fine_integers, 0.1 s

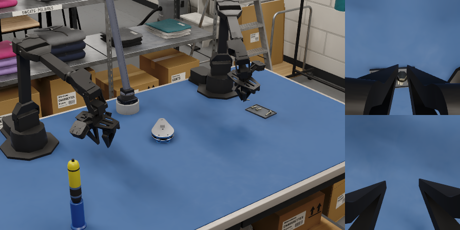R 418 -342 141, -8 16 -98, 91 41 0, 40. L 344 359 96, -16 27 -95, -99 -9 14, 10. Camera 1790 -1032 1016, -73 52 -45, 58 82 1
41764,-34185,14072,-16207,-25063,-1442,4036,34354,35925,9626,-22075,20495,4690,1030

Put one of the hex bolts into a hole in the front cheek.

41754,-34185,14077,-16197,-25082,-1428,4033,33745,32027,10440,-22266,21959,3897,596
